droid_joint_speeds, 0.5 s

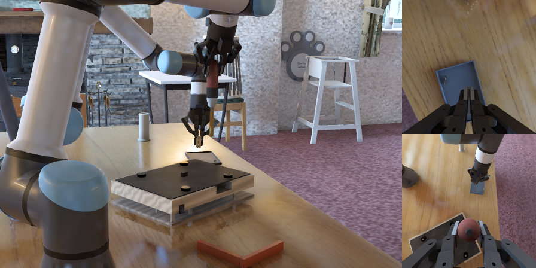R joints 32 18 78 111 67 -56, 515 131 336, 0 46 -89, 100 2 1, 33. L joints -14 15 116 122 82 -127, 557 373 70, -11 -17 -98, -92 38 4, 2. Camera -56 -1439 525, 32 92 -22, 95 -32 2

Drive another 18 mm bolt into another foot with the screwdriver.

[0.14, 0.22, -0.34, -0.06, 0.04, 0.15, 0.73, -0.04, 0.05, -0.11, -0.26, -0.18, 0.58, 1.00]
